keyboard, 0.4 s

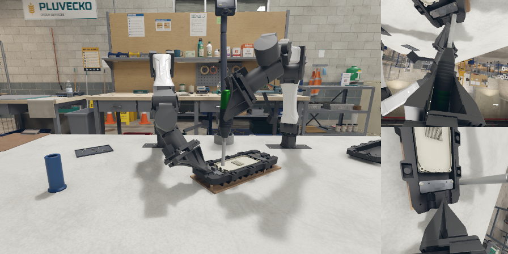R 44 258 585, 53 80 -27, 56 -57 -61, 0. L 102 103 583, -84 54 -5, 3 -5 -100, 35. Camera 312, 0 22 98, 100 0 0

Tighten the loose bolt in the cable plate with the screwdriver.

L> x10
